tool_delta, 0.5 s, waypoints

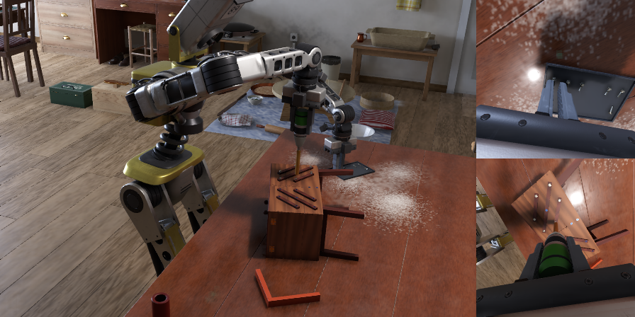R 190 569 1469, -1 100 0, 89 1 -45, 37. L 383 866 1839, 0 100 0, 89 0 46, 9. Base. Camera 885, 1 41 91, 100 -2 0

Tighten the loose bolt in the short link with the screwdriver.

R546522479499500506463 L500500504500500500501
